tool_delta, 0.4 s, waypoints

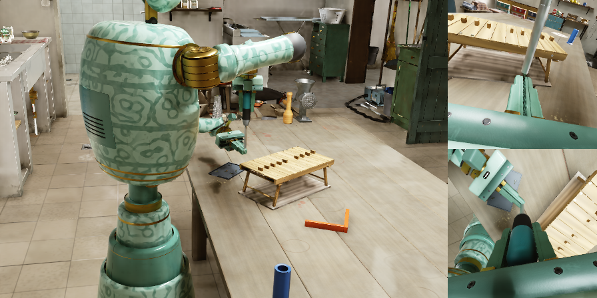R 97 471 1772, 0 100 1, 100 0 -1, 31. L 91 645 1782, 52 20 -83, -85 0 -53, 2. Base. Camera 1507, 1 34 94, 100 -2 0

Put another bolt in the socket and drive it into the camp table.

R498501502500501423469 L502500500500501500502
